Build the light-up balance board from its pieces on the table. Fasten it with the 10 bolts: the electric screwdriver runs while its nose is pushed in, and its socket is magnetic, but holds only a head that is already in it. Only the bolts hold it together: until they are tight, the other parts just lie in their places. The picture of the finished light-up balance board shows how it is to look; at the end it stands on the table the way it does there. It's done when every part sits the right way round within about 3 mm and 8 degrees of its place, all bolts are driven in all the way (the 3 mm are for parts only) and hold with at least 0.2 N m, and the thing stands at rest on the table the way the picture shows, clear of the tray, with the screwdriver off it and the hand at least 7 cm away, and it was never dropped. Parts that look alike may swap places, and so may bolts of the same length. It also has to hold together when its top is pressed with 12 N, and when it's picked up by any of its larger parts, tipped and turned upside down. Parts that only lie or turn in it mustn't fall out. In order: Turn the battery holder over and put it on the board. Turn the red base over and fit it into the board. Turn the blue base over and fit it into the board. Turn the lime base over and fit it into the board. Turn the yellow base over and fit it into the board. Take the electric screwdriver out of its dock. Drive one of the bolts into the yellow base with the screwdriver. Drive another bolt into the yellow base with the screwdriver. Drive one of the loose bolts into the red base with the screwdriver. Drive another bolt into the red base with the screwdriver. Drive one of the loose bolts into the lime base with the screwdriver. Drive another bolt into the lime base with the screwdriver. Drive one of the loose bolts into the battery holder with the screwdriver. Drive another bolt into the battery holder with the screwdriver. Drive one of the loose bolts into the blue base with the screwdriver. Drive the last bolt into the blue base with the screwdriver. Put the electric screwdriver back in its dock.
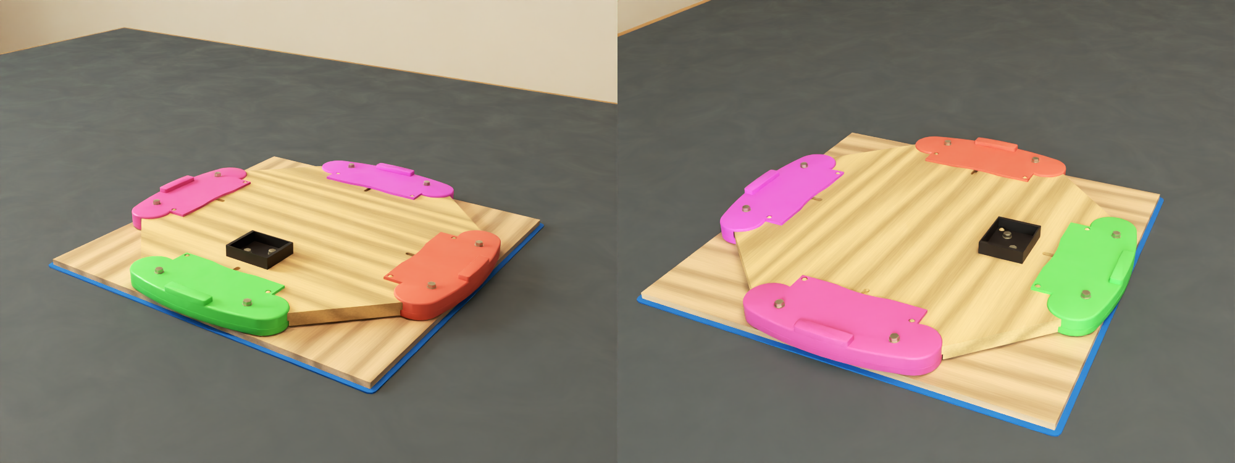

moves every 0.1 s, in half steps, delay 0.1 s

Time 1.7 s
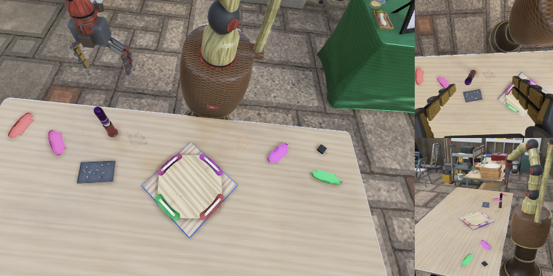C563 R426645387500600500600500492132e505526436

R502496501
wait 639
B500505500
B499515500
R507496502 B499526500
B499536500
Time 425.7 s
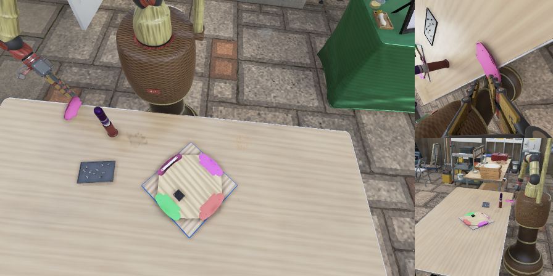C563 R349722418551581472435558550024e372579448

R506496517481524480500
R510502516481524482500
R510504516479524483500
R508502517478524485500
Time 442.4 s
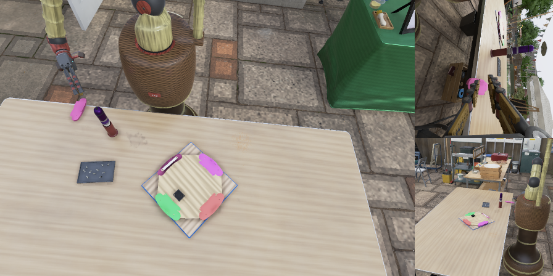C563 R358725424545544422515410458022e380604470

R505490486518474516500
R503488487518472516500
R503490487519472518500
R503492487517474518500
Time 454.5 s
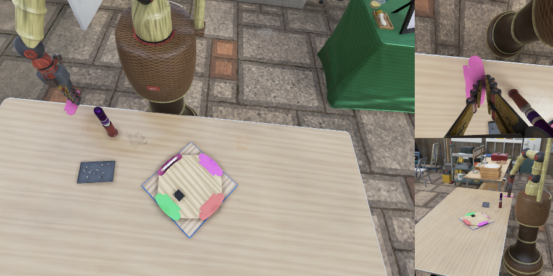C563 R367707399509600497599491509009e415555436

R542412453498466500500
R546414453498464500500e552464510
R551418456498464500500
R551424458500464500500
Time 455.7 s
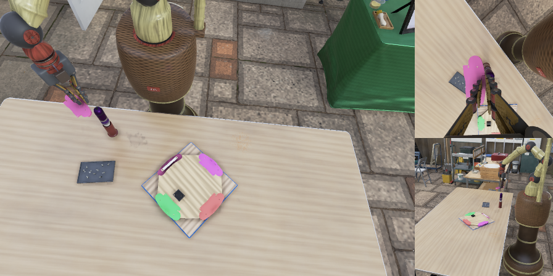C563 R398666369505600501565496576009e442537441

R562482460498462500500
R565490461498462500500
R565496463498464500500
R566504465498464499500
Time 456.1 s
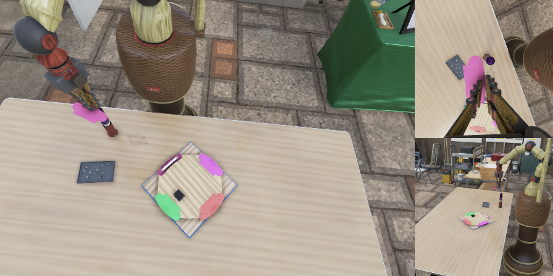C563 R413663359504600501539497592009e446536438

R566510467498464499500
R566516469498464500500e511516477
R567522471498464500500
R566530473498464499500
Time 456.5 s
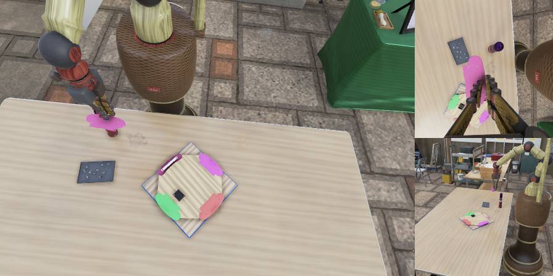C563 R426665353503600502517498599009e448537435

R563534472498464499500
R562544476498464499500
R561550479496464501500
R561558481496466501500
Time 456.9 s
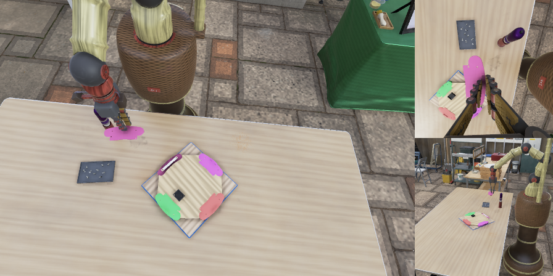C563 R439673346502600502490498600009e450541428

R561562481498466499500
R562568483498464499500
R562574483496464499500
R558580484496464501500
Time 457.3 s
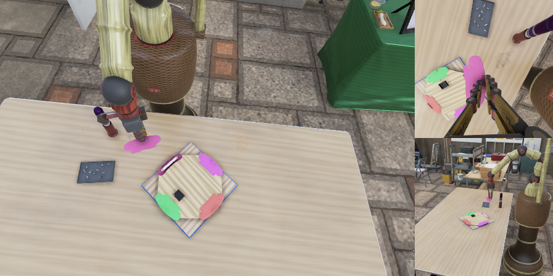C563 R453686342501600502465499594009e454547419

R552584485498466500500
R548588486498468499500e522564449
R546588486496470499500
R539584492496472499500
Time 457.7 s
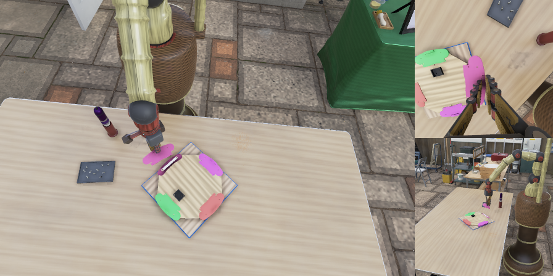C563 R465705338500600501443499582009e460558408

R531572492496478499500
R520564497498486499500
R512548497498492499500
R504532499
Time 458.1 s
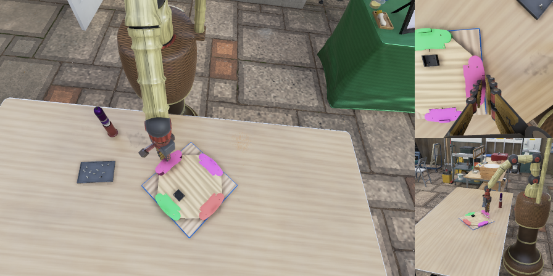C563 R472723336499600500430499571009e464570399

R499518502
R497508505
hold
hold
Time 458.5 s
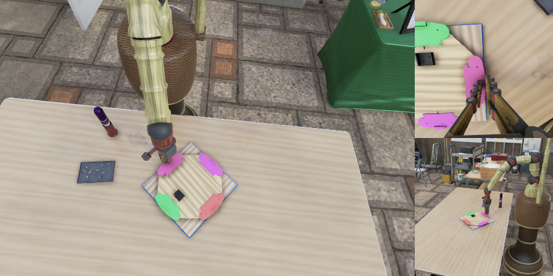C563 R473727336500600499429500571009e464572398

hold
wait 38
R497498503
R495500503500498500500
R497502503
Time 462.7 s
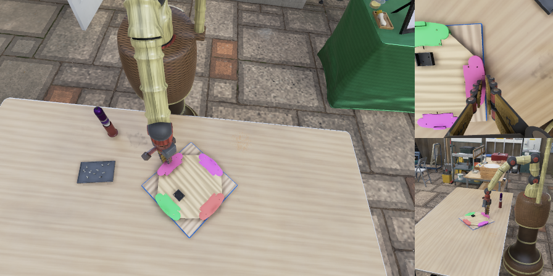C563 R473727336500600499429500571009e464572398

R499502502
R500502502
R500502502
R499502502
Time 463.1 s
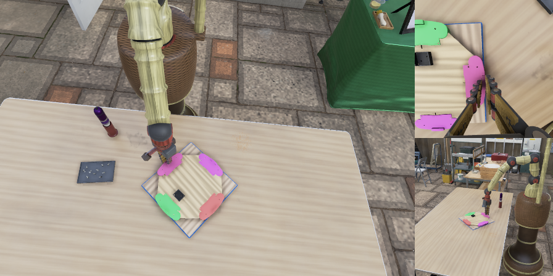C563 R473728336500600499429500570009e464573397

R499500502
R499500502
hold
hold
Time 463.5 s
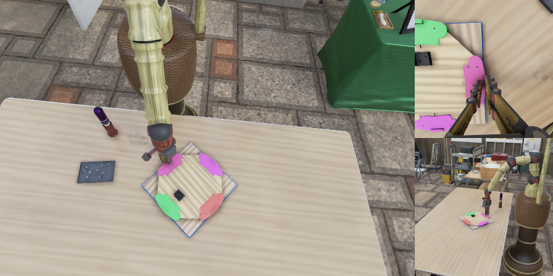C563 R473729336500600499429500570009e464574397

R499500502
hold
hold
hold
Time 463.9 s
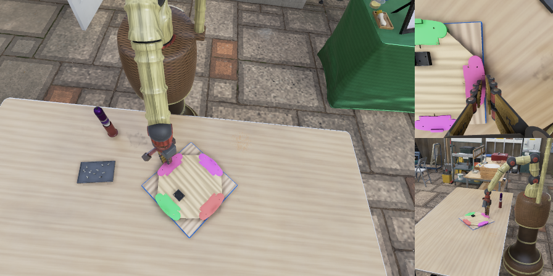C563 R472729336500600499429500570009e464574397

hold
R500498500
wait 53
R498498500502500500500
R498496500502500501500
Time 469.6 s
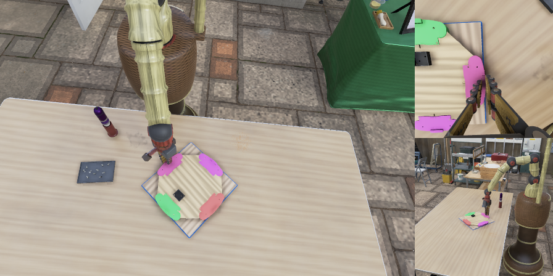C563 R473729336499600499429500570009e465574396

hold
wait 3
R498498500
hold
hold
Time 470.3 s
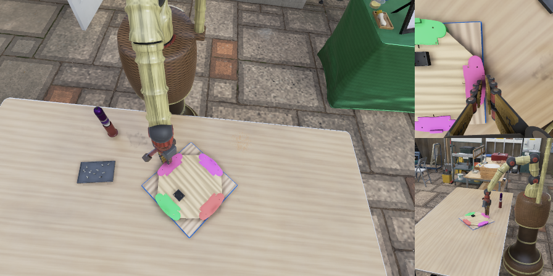C563 R472729336499600501429499570009e465574396

hold
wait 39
R498498500500500500506
hold
hold
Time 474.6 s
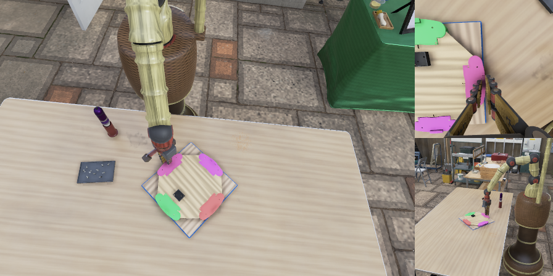C563 R472729336499600501429498570009e465574396

hold
hold
hold
hold
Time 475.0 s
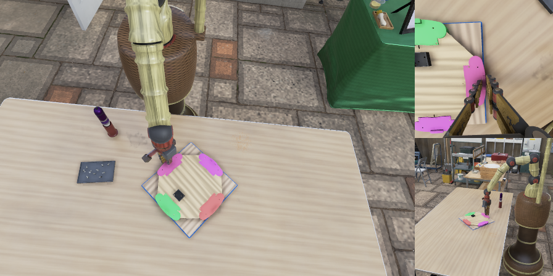C563 R472729336499600501429499570014e465574396

hold
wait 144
R499494504
R499486504
R497472503
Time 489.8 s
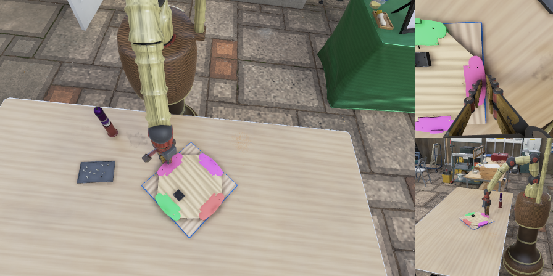C563 R472729336499600501429499570015e465574396

R497456503500502502540
R492446508503504503540
R488442511508506506540
R478450520512510514540
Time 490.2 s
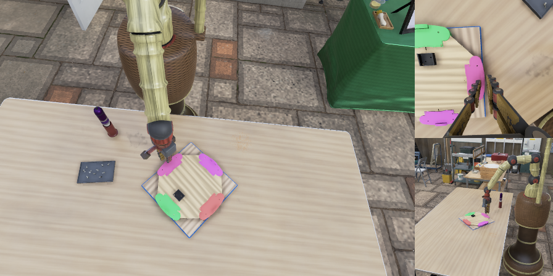C563 R472721336498600501430497571015e464569399

R470460528515514519540
R463468534518518522540
R460472537517520527536
R458476537514518532500
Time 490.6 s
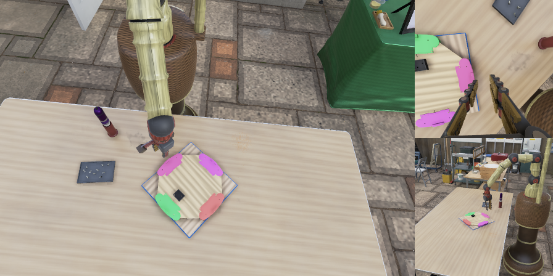C563 R465712342485598514440480577040e465564400

R458474537512518532500
R460474537508516533500
R458476537504516534500
R460480537500514535500
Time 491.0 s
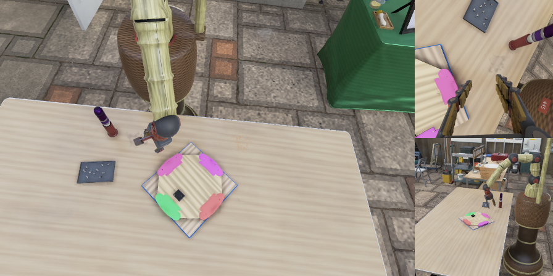C563 R458708349468592523454464581062e467564400

R461480534499512535500e515518502
R463482532497510536500
R463482532493510537500
R463482532488508536500
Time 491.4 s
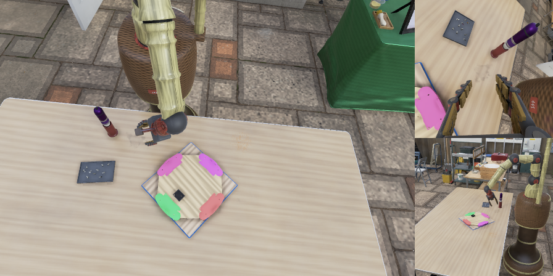C563 R450704356449582526472456585062e470565402

R463484532486506534500
R464484530483504533500
R464484530483504533500
R464484530481502532500
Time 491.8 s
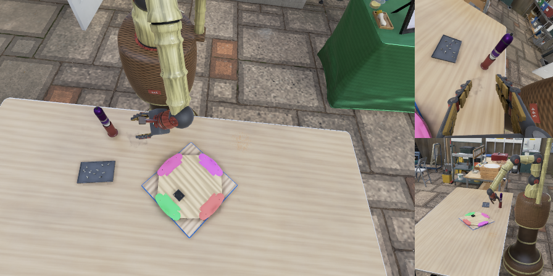C563 R443701362431569521487460591062e473567405

R464484530478500528500e514508507
R466486529476498527500
R466486529474496527500e516508504
R466490529471494526500e515510501
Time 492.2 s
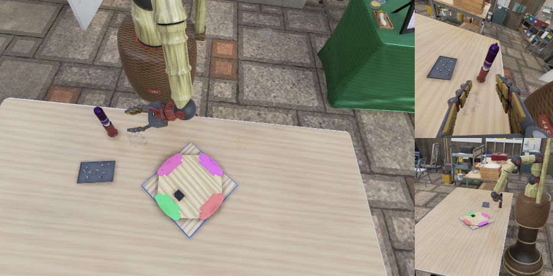C563 R436698367418556512495473596062e475568408

R467490527470492522500e516506498
R463494524474492519500e510510491
R458498521477494516500e506514484
R456504513482496511500e498514476
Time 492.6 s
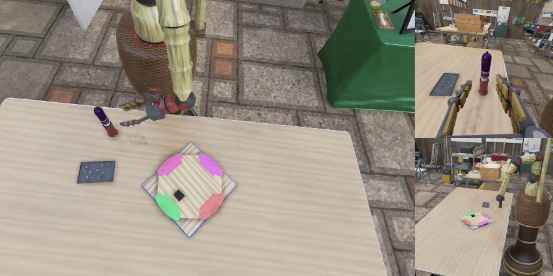C563 R428696373409542497493492599062e478569408

R457508509489496507500
R464508503495498503500
R474506502
R486502501
